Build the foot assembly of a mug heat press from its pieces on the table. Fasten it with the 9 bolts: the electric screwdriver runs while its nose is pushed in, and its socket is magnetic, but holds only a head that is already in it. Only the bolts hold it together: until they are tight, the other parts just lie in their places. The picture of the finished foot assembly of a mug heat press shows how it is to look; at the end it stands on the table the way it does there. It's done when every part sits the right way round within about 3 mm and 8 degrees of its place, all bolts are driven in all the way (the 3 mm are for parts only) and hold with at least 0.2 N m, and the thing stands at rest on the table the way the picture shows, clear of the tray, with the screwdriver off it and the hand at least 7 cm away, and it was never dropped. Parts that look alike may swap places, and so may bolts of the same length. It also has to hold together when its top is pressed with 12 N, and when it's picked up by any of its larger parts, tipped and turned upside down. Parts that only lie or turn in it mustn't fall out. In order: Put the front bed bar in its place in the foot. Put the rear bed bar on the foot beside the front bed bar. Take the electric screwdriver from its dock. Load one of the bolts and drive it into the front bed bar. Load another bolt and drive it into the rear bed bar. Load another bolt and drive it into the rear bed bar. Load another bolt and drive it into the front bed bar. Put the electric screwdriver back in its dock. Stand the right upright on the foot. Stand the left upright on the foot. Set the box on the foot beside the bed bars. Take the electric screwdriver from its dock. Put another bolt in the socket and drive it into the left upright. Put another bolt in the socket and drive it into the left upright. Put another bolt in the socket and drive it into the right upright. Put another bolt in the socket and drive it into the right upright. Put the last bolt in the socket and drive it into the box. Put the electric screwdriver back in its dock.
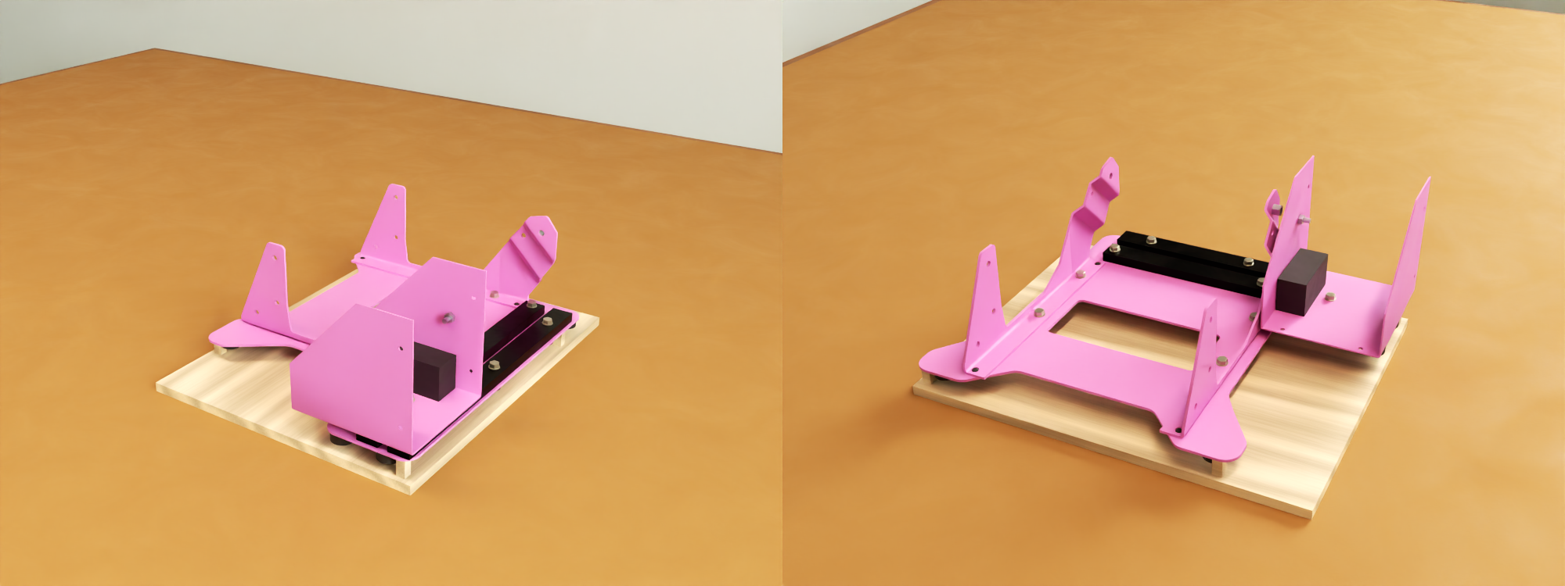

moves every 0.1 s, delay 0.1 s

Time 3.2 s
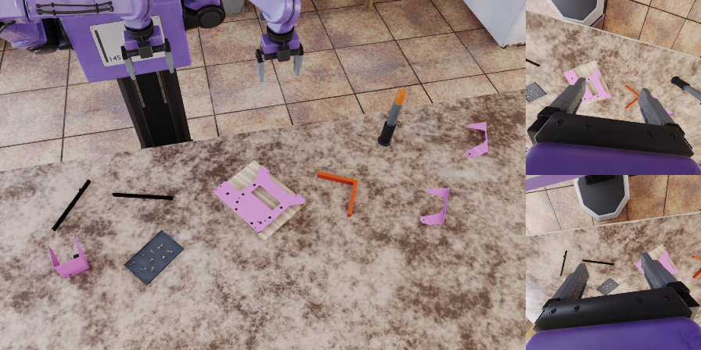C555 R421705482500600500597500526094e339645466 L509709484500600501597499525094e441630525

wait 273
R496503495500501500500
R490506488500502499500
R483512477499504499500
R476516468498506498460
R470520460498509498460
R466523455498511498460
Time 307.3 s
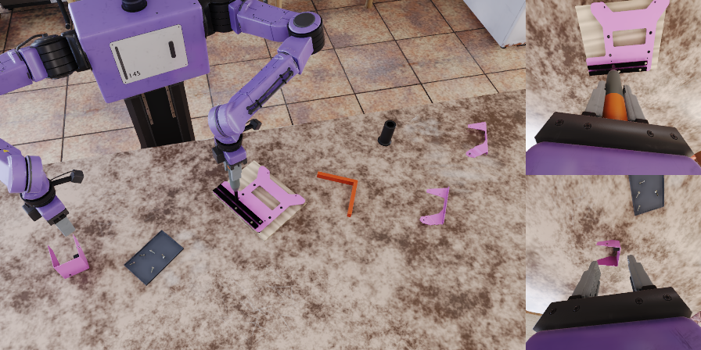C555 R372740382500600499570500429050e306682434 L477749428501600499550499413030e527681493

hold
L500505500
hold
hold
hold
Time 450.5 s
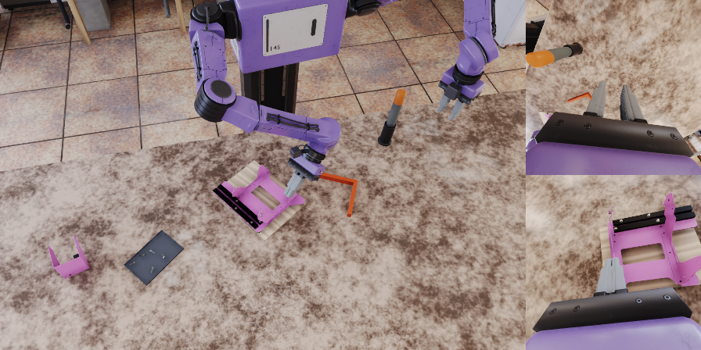C555 R517775425452572450428501570000e467699451 L628723461501600499565499424028e640661544

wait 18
R499504500500500499500
R499504500501500498500
R500504500502500497500
R500504500
hold
hold
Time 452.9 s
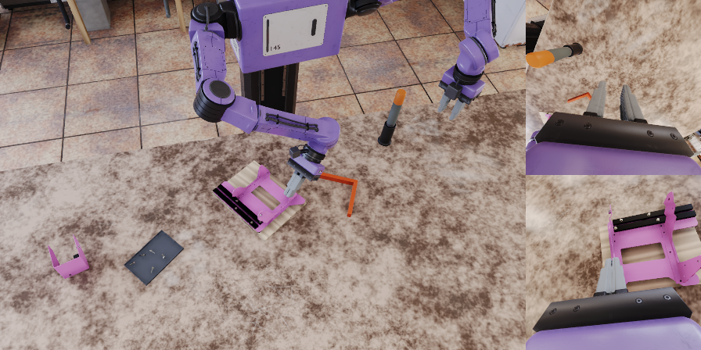C555 R517775425453573450428501570000e467700450 L628723461501600499566499424028e640661544

R500505500
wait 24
R499504500
R498504499502499499500
hold
R497504498
hold
R497505498
hold
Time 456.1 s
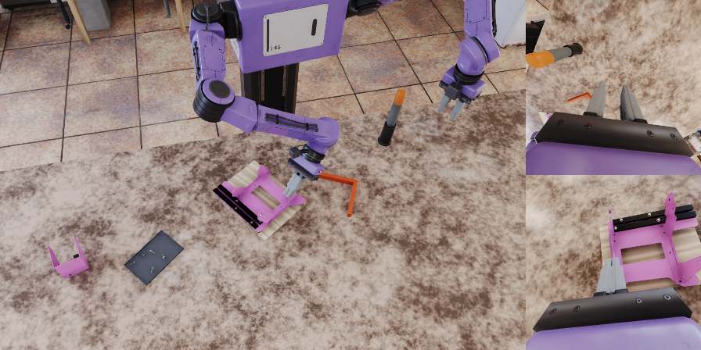C555 R517775425453573450428501569000e466700450 L628723461501600499566499424028e640661544

R498505499
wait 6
Re498499500
hold
hold
R498505499
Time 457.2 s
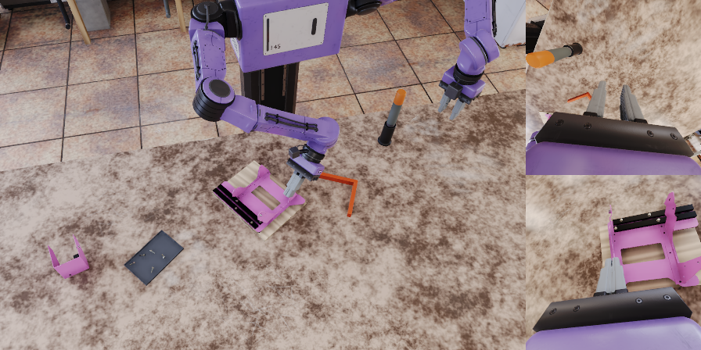C555 R517775425453573450428501569000e466699450 L628723461501600499565499424028e640661544

hold
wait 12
R498505499501500498518
hold
R499504499
hold
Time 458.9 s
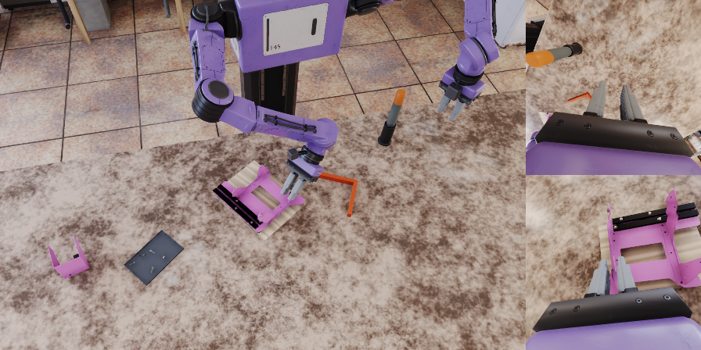C555 R516776425454574451428501569018e466699450 L628723461501600499565499424028e640661544

R502497503
R505492506
R508485509
R510477512
R511472513
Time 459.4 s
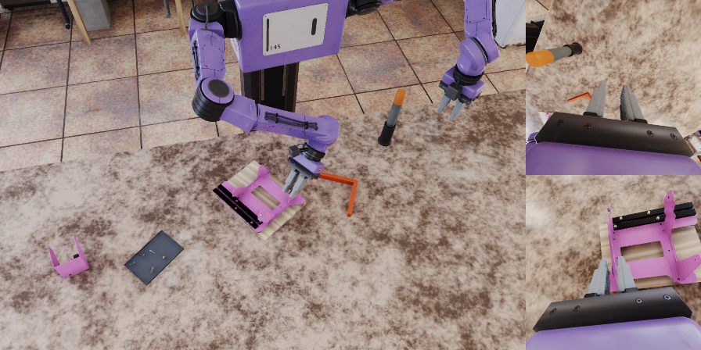C555 R518773427455574451428502569018e466698450 L628723461501600499565499424028e640661544

R510470512
R509472510500500501526
R507475507
R505481504
hold
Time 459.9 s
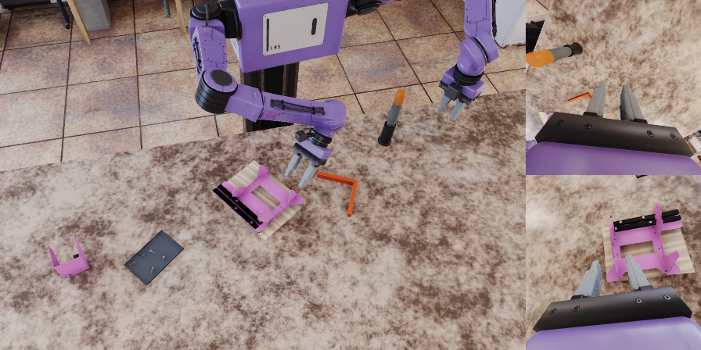C555 R521762431454574451428502569044e469691451 L628723461501600499566499424028e640661544

R501495501
hold
hold
hold
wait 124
R499504499500500500486
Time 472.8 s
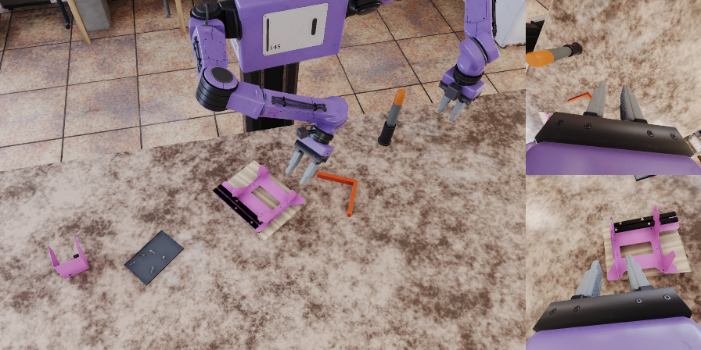C555 R522760431454574451428501569044e469689451 L628723461501600499565499424028e640661544

R497511497
R495520494500500501500
R493527492499500502500
R491529490499500503500
R489527489
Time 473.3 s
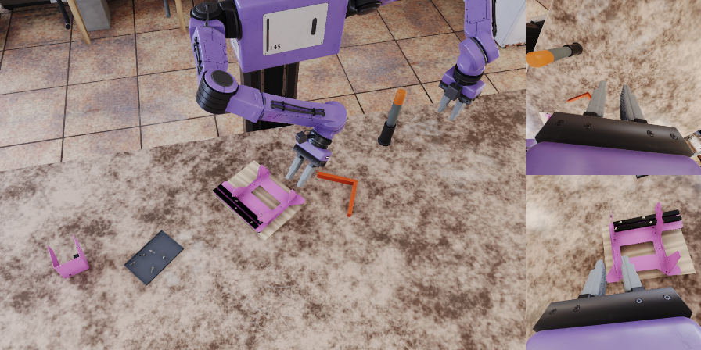C555 R520767429453573451428501569030e470694451 L628723461501600499565499424028e640661544

R489522489
R490517490
R493512493
R496507495
hold
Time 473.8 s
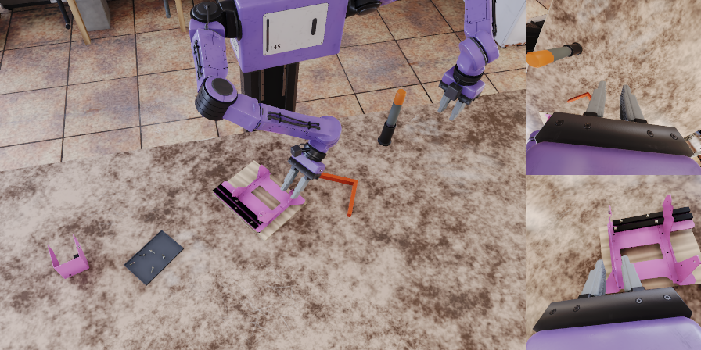C555 R517774426452572450428500569030e468698451 L628723461501600499565499424028e640661544

hold
hold
R499499501500500500470
hold
hold
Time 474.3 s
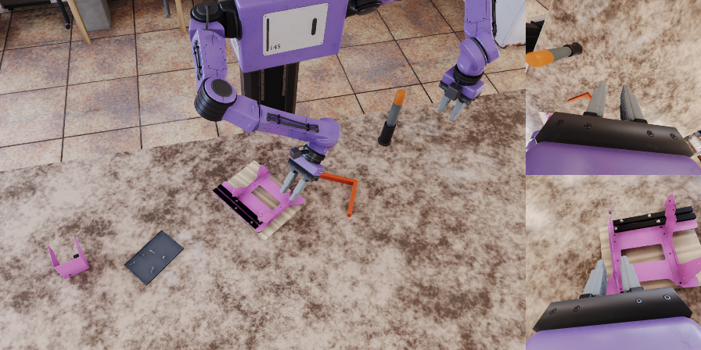C555 R516775425452572450428500569001e467698451 L628723461501600499566499424028e640661544

R500500500
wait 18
R500499500
R501498500
R502498499500501500500
R503498498500502500500
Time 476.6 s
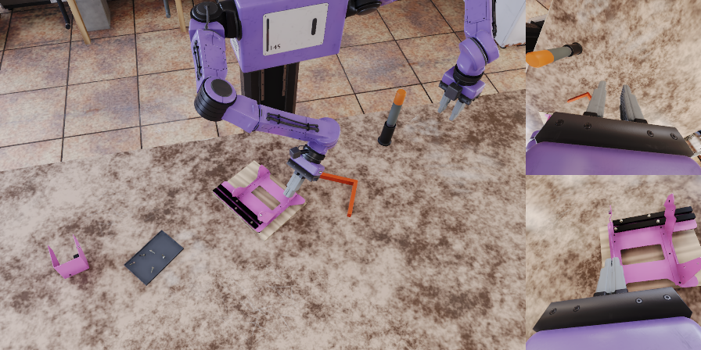C555 R517775425452572450428500569000e468698451 L628723461501600499565499424028e640661544

hold
hold
R501500500500501499500
hold
hold
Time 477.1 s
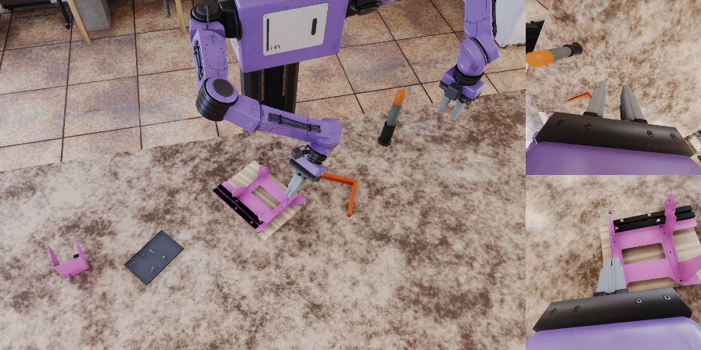C555 R517774425451572451429500571000e468698451 L628723461501600499565499424028e640661544

R500500501500500500500
hold
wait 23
R499501500
R499503500
R498505500
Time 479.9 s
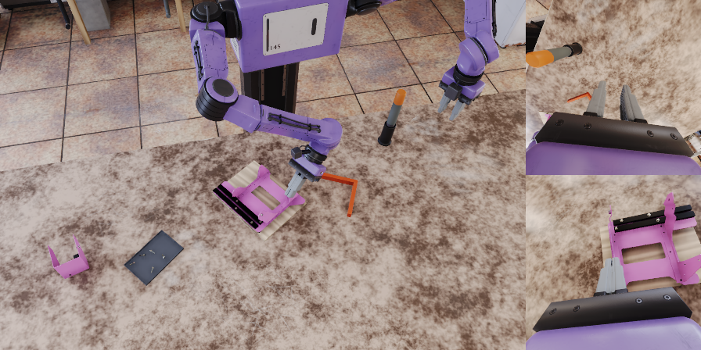C555 R517774425451572451429500571000e469698451 L628723461501600499566499424028e640661544

R498506500
hold
hold
R498504499
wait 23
R497505499
hold
R496505498
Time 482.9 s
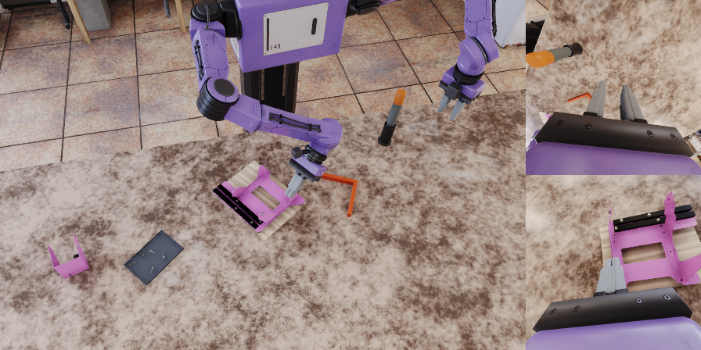C555 R517775425451572450429500571000e469698451 L628723461501600499566499424028e640661544

hold
hold
hold
hold
hold
R498504499
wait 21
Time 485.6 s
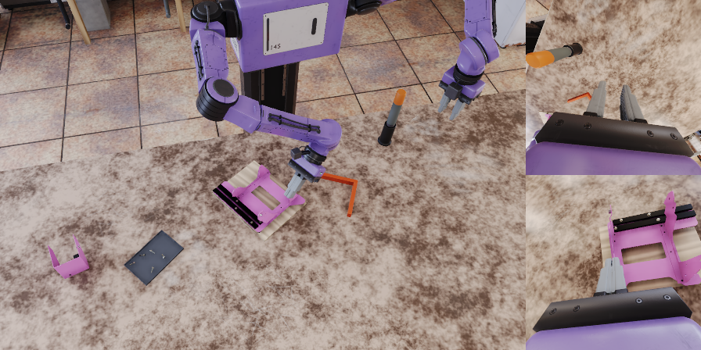C555 R517775425451572451429500571000e469699451 L628723461501600499566499424028e640661544

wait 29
R498503500501500500518
hold
hold
hold
R503495503
R508487508
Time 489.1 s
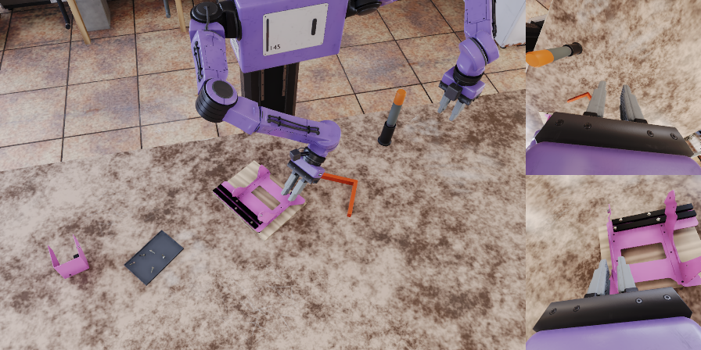C555 R516776425451572451429500571018e468699451 L628723461501600499565499424028e640661543

R513477512
R515469514
R513465513500500500526
R511467512
R508474508
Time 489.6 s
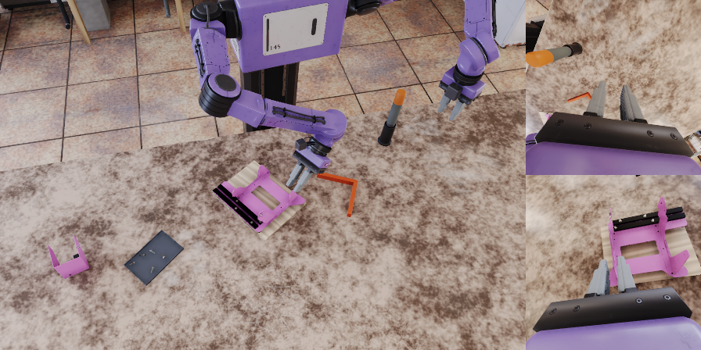C555 R521766429451572451429500571018e471692451 L628723461501600499565499424028e640661544

R504484505
hold
hold
R500500500
hold
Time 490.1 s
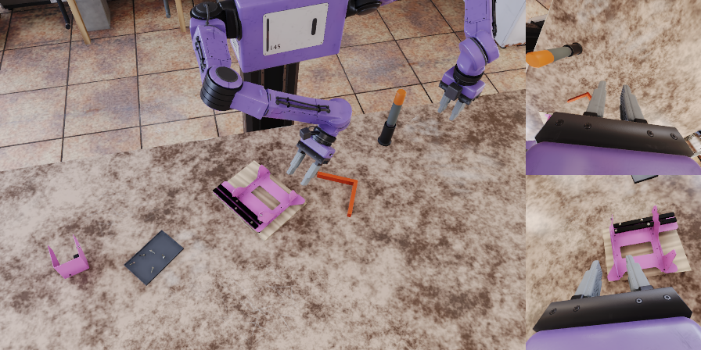C555 R523761431451572451429500571044e472689451 L628723461501600499565499424028e640661544

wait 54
B500500499
R498500500500501500500 L498500498 B500500494
R494500500 L495500495500501500500 B500500487
R488500499500503500500 L491500490500503500500 B500500479
R483500499500504500500 L487499486500504500500 B500500472
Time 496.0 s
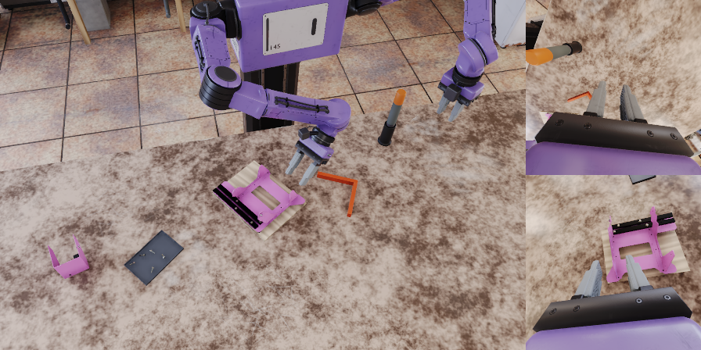C555 R519761431450572453431500573044e468689452 L625723458500600499564499423028e639660538

R480500499500504500500 L484499483500504500500 B500500465
R480500500500504500500 L483499483500504500500 B500500458
R481500501500504500500 L483500485500504500500 B500500452
R482500502500504500500 L483500486499504500500 B500500447
R483500502500504500500 L483500488499504500500 B501500441
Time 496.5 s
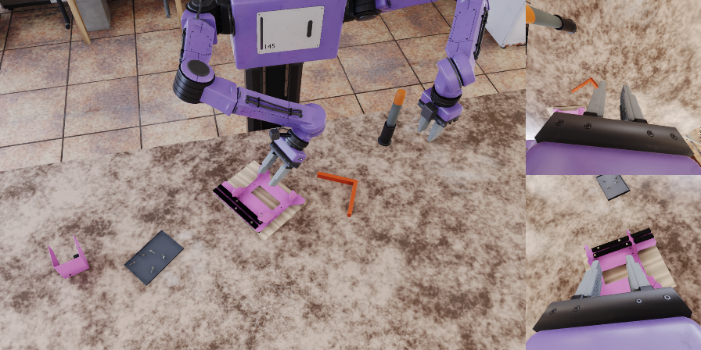C555 R497761432442572462445500583044e452689458 L607723440500600500549500413028e633659519

R483500503500504500500 L484500489499504500500 B501500435
R484500504500504500500 L484500490500504500500 B501500430
R485500505500504500500 L483499491500504500500 B500500426
R486499506500504500500 L484499494 B500500422
R488499506 L485499496500503500500 B501500418
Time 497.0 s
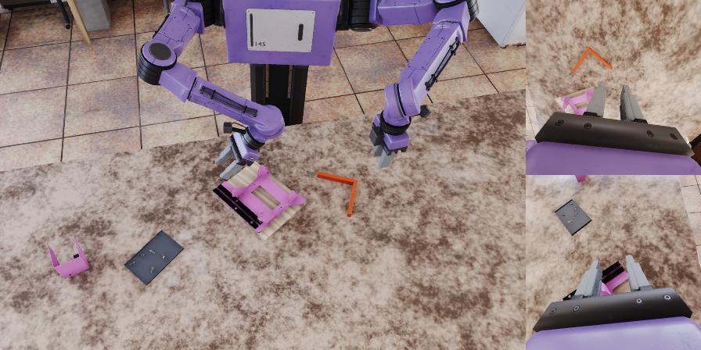C555 R463761441434572480470500595044e426688476 L570724418500600499523499403028e616658488

R490499505500503500500 L487499497 B501500416
R492500505 L489500497499503500500 B501500413
R493500505500502500500 L490501498 B500500411
R494500506 L491500500499502500500 B501500409
R495500505 L493499501 B501500409
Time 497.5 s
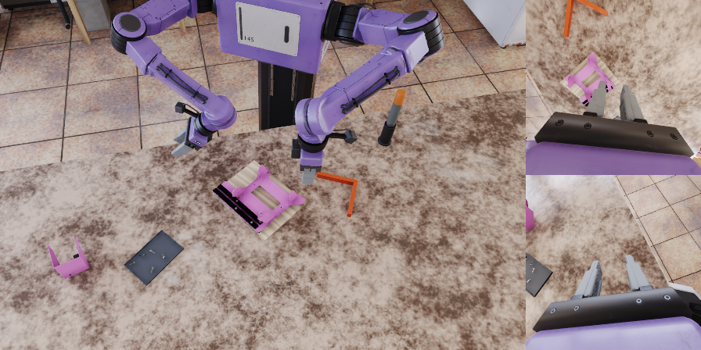C555 R427761464431572503503500600044e403688508 L521724407500600499489499401028e587658459

R497500504500501500500 L495499500500501500500 B501500408
B501500409
B501500410
R501499499 L502499500 B501501412
R502500498 L503500500 B500501413
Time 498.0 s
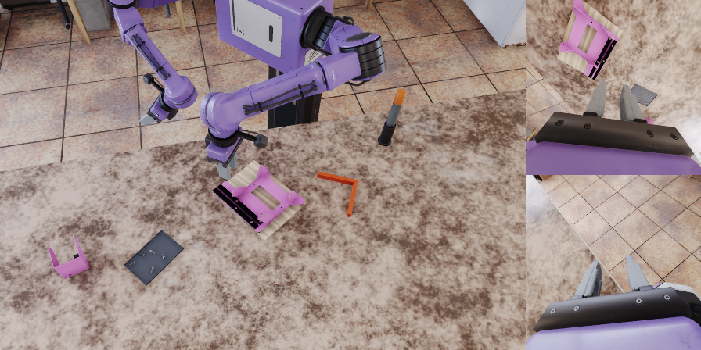C555 R399761500437573527539500592044e392688554 L467723414500600499455499411028e543657439

R502500497500499500500 L505499499500499500500 B500501416
R503500495 L507500498 B501501420
R503499493500498500500 L509499496500498500500 B501501425
R503500490500498500500 L510500494500498500500 B501501428
R503500490500498500500 L511500493500497500500 B501501432
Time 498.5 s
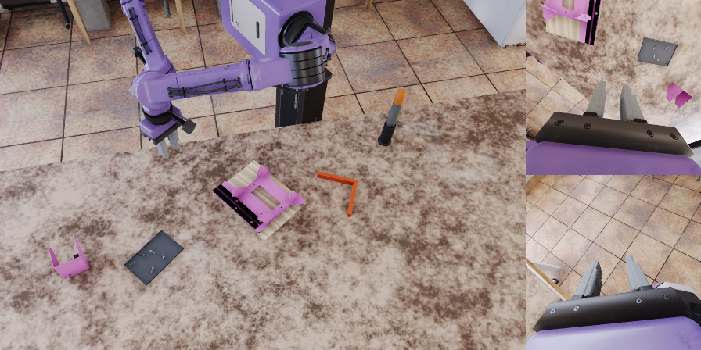C555 R389761530445573542560500580044e395688580 L433723430500600499434499425028e517658435

R503500489500497500500 L512500493500497500500 B501501438
R502499488500497500500 L513500492500497500500 B500501444
R502499486500496500500 L513500490500497500500 B500501450
R502499484 L515499488500497500500 B501501456
R502500483500496500500 L515500486500496500500 B501501462
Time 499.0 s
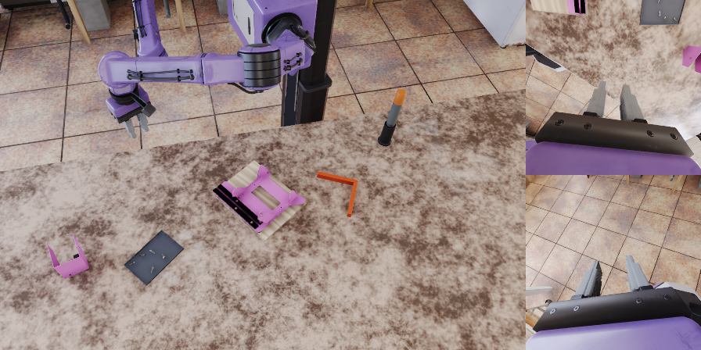C555 R386761554454573551574500567044e404688603 L411723447499600499421499438028e492658435

R500500482500496500500 L515500485500496500500 B501501469
R500500482500496500500 L515500486500496500500 B501501476
R501499481500496500500 L517499486500496500500 B501501484
R501500481500496500500 L517500484500496500500 B500501490
R501500481500495500500 L517500484500496500500 B502501496
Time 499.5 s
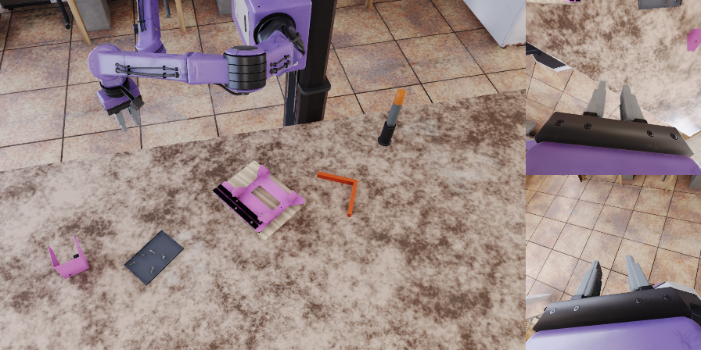C555 R386761558456573553577499564044e408689606 L407723451499600499419499441028e489659433

R501500482 L516500485500496500500 B508501500
R500500485500496500500 L513500488500496500500 B517501500
B528501496
R497502498500499500500 L498502498500499499500 B537500491
R496502504500501500500 L492502503500501499500 B546500489
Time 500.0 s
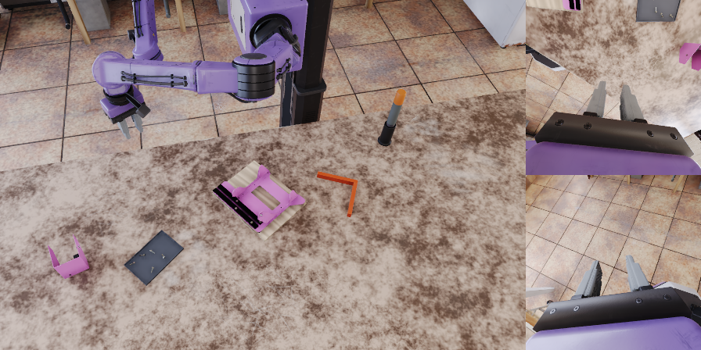C555 R381760549453572550573500569044e402689598 L409723443498600499423498436028e491661429

R497502508 L491501506 B554499489
B561499490
R499500503 L497501502 B566499491
R499500500 L499501500 B570498493
R499500499 B573498492
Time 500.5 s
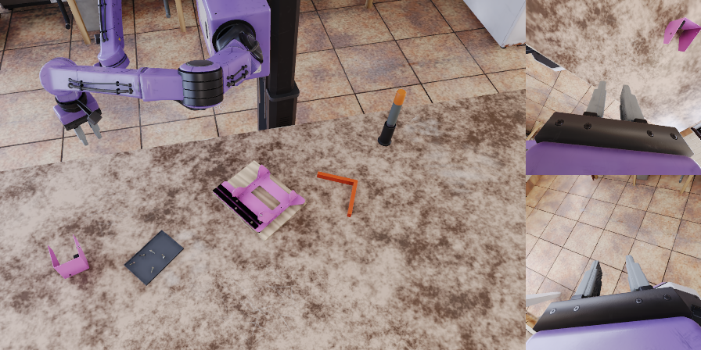C555 R350761543453572551574500568044e368689592 L376723437499600499422499438028e454660420

L500500500 B575498494
R500501498 L502500499 B575498497
R500500497500499500500 L503500498500499500500 B573498497
R501500496 L504500497 B569498498
R501499497 L504499498 B565498500
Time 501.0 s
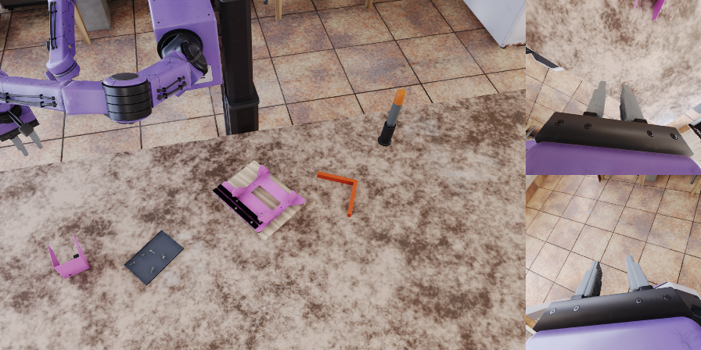C555 R317761536454572552575500567044e340689585 L342724429499600499421499439028e424660413

R501499497499499500500 L505499498 B560498501
R501499498 L505499498500499500500 B553499502
R501499497 B545499503
L505499498 B536499503
B527499502
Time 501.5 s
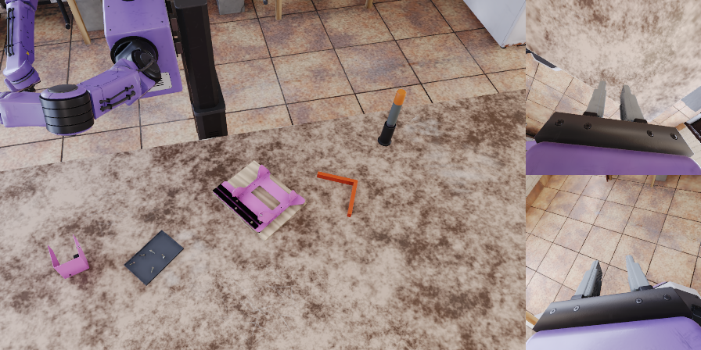C555 R287761527454573551574500567044e309689577 L312724421499600500422499438028e393661404

R502499500 B517499503
hold
R502499500 B501499504
R502498498500499501500 L504498499 B499499508
R502499494500498500500 L506499496500499500500 B500499515
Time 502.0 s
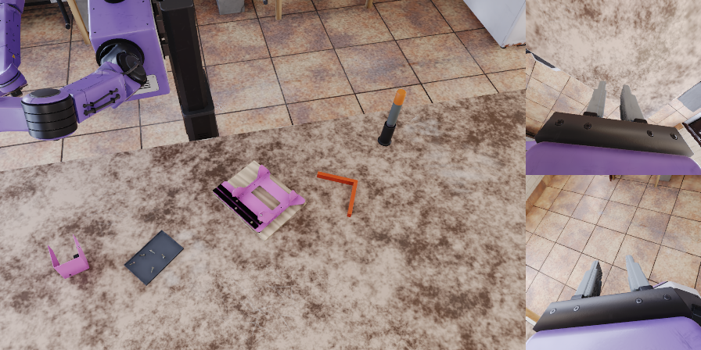C555 R281761525454573550573500568044e304689574 L308724418499600499422499437028e391661403

R500500489500497500500 L509500491500498500500 B500499522
R501501485500497500500 L512501488500496500500 B500499529
R502500482500496500500 L516500486500496500500 B500499536
R504499482500496500500 L519500487500496500500 B500499542
R504499482500496500500 L519499488500496500500 B500499548
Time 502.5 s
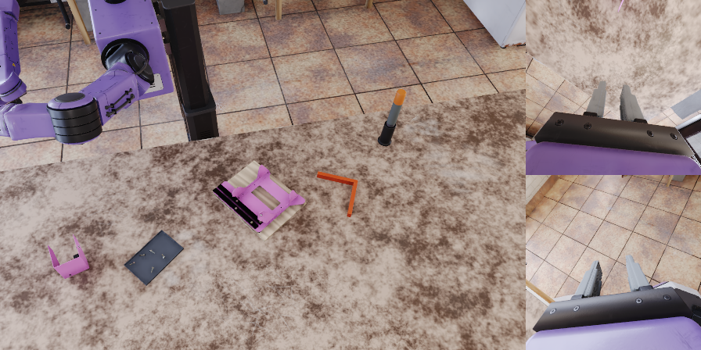C555 R284761507447573544563500577044e301690558 L324723406499600499432499427028e411663400

R504500483500496500500 L518500490500496500500 B500499554
R504500484500496500500 L517500491500496500500 B500499559
R505500484500496500500 L517500492500496500500 B500499564
R506499486500496501500 L517500493 B500499569
R507499487 L517500495500497499500 B500499574
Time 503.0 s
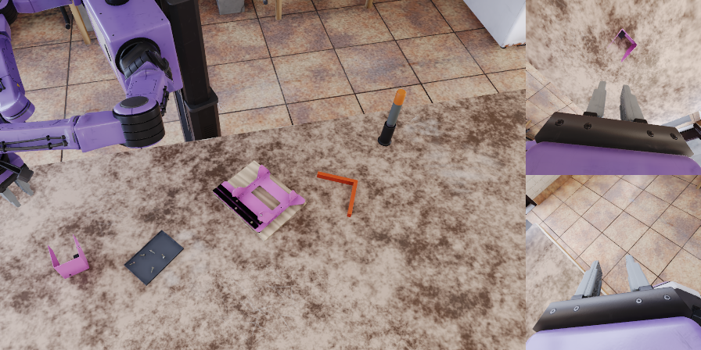C555 R294761477438573529542500591044e300690531 L359723388499600499452499412028e446667404

R507499489500497500500 L516500496500497499500 B500499578
R507500490500497500500 L514499497500497499500 B501499580
R506500492500497500500 L513500498500497500500 B501499583
R506500493 L511499499 B501499587
R506500494500498500500 L511500500500498500500 B500499590
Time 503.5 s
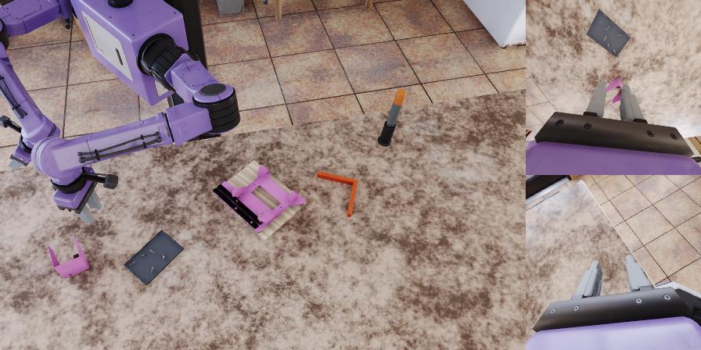C555 R316761443432572508511500599044e308691498 L406723380500600499482499402028e485670421

R506499495500498500500 L510499501 B501499590
R505500497 L507500502500498499500 B501499591
R503500498 L504500502 B501499592
R502500499 L503500501 B501498593
B501498591
